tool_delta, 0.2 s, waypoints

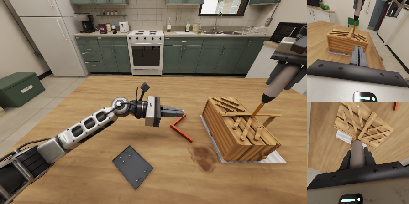R 404 173 316, 9 99 9, -69 0 72, 35. L 95 281 289, 99 11 -2, -2 0 -100, 2. Base. Camera 485, 0 62 78, 100 0 0

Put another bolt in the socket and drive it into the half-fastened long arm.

R501500505500500500490 L500500500500500500498 B500500500
